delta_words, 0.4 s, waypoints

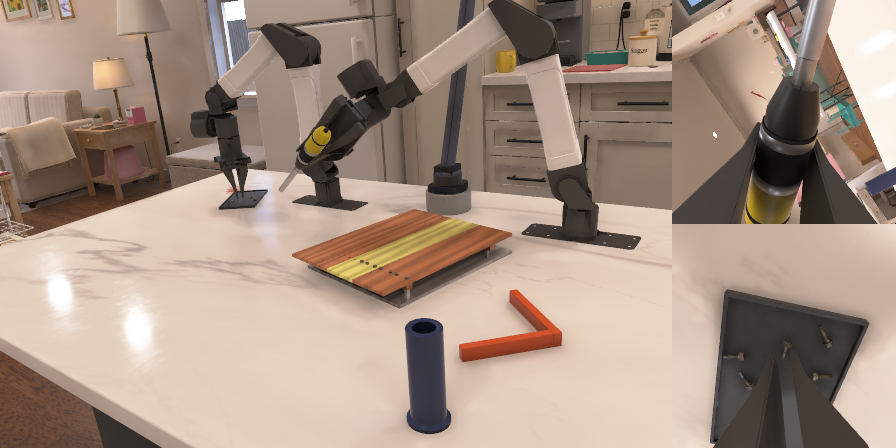R -288 380 1425, 0 100 0, -95 0 -31, 10. L -75 218 1053, -65 17 -74, 56 76 -32, 31. Camera 411, -3 32 95, 100 10 0

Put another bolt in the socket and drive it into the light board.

R left 3 away 7 cw 21 L tipaway 0 close 5
